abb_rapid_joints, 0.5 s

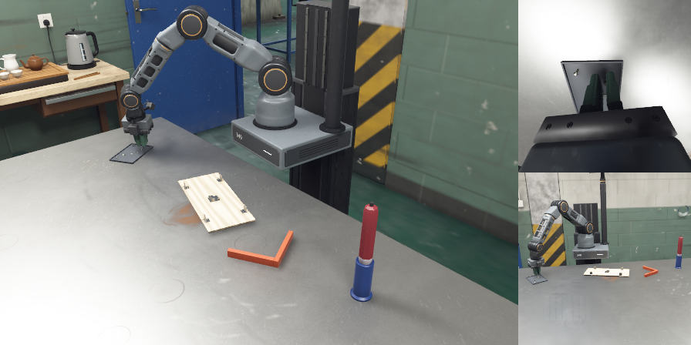R joints 35 49 92 -15 41 -70, 443 -311 795, -12 -12 -98, -73 69 0, 10. Torso joints 480. Base. Camera 964 1217 1477, -50 -73 -47, -82 57 -2
MoveAbsJ [35.4,49.3,92.2,-15.1,40.9,-70.1], vmax, fine, tool0;
g_MoveTo 9.6;
Set_torso [480.2];
Set_base [0.0,0.0,0.0];

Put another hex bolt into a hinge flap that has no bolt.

MoveAbsJ [36.2,51.5,91.0,-15.0,40.4,-67.0], vmax, fine, tool0;
g_MoveTo 9.8;
